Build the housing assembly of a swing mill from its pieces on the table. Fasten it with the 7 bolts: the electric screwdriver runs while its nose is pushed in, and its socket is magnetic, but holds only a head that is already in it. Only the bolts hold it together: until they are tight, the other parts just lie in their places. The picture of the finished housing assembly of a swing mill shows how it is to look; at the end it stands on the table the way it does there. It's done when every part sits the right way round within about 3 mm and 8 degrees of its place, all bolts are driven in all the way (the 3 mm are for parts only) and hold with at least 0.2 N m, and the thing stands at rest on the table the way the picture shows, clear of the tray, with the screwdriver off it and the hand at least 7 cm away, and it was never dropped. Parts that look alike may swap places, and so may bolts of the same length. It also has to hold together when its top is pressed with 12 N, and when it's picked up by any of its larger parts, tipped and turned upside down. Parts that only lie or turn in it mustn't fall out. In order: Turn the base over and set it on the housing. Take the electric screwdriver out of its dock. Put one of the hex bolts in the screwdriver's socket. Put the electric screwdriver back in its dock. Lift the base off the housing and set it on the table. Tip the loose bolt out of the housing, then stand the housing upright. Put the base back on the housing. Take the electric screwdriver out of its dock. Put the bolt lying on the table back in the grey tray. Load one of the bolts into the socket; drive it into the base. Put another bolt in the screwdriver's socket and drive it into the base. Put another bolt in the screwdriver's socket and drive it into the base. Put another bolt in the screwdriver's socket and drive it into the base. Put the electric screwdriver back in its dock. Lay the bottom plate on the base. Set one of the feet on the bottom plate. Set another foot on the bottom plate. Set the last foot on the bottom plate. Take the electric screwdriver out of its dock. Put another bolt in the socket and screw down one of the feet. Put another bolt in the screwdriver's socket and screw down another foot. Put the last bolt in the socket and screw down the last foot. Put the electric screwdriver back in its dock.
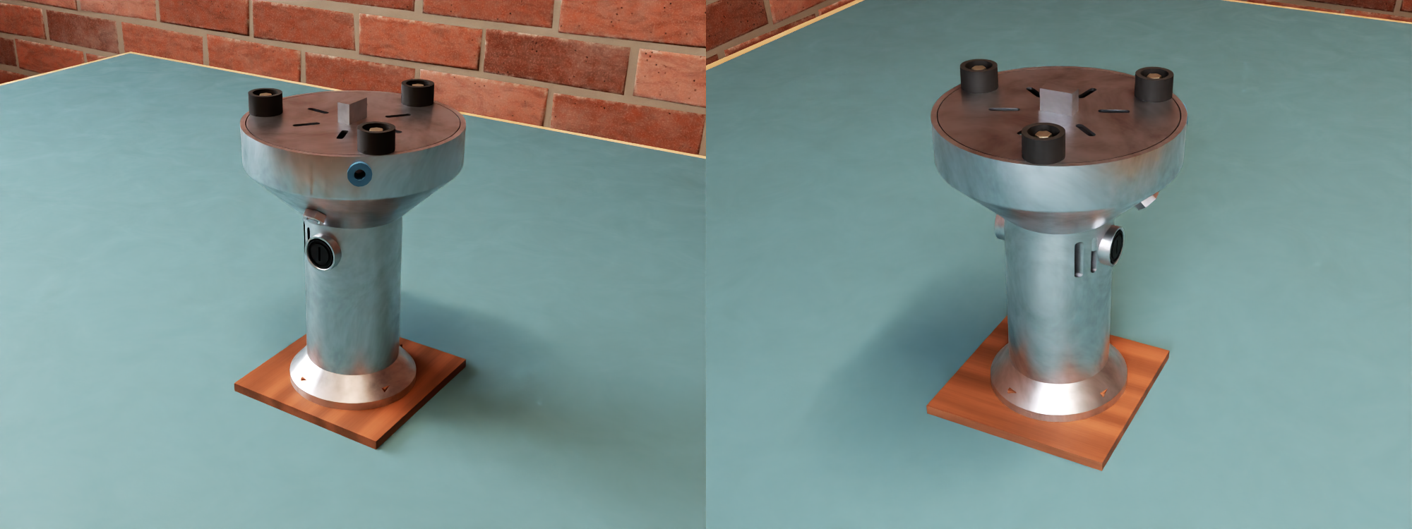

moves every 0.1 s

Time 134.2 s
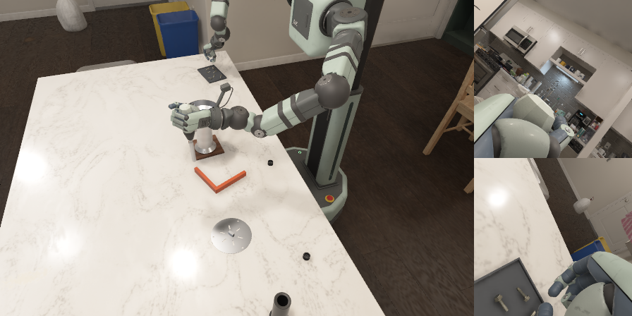C545 R465701623502600506434496575004t515528590i515551592m506537562r491534555e488598629 L452636432407485532530517594000t530450588i517469565m505470563r492474560e563622433

hold
Li500494477
Li500494478
Li500494477
Li500494478
Li500494477
Li500494478
Li501494477
Li501494478
Li501494477
Li500494478
hold
hold
hold
Li500494477
Li500494478
Li500494477
Li501494478
hold
hold
hold
Li500494477
Li500494478
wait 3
Lt498487492i500494477
L501496503501500499500i500494478
R501500500 L500490508503500499500i500494477
R501501500 L499482515506500498500i500494478
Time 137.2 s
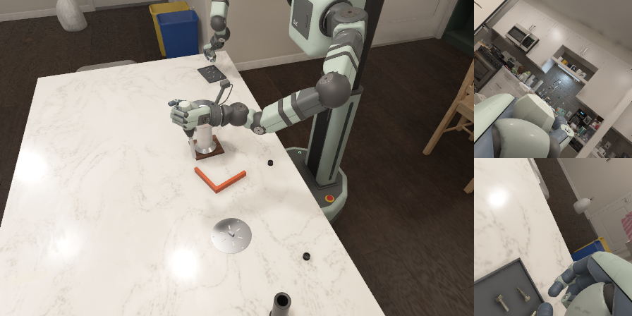C545 R465701623502600506434496575004t515528590i515551592m506537562r491534555e488598629 L452633434406484531530513595000t530450588i516469565m505470563r492474560e563621432

R502502501 L497473522510500497500
R502502501 L496468528514500497500
R501502501 L496470535518500496500
R501502501 L495477541521500494500i501494477
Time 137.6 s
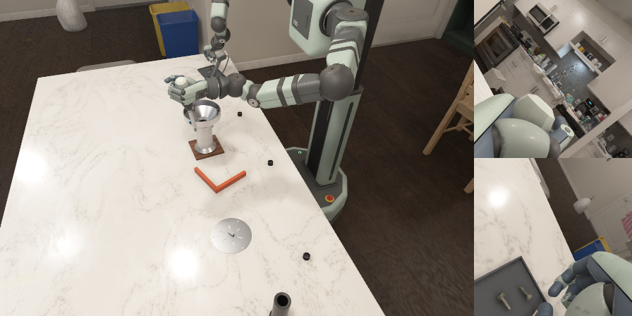C545 R466702623502600506434496575004t515528590i515551592m506537562r491534555e488599629 L449621447406481527530488595000t530450588i516469565m505471563r492474560e563615431

R501502500 L494483546524500494500i501494478
R501502500 L493489548525500494500e480501508
R502503499 L494497549525500494500i500494477
R502504499 L496506548525499494500i500494478m501494478
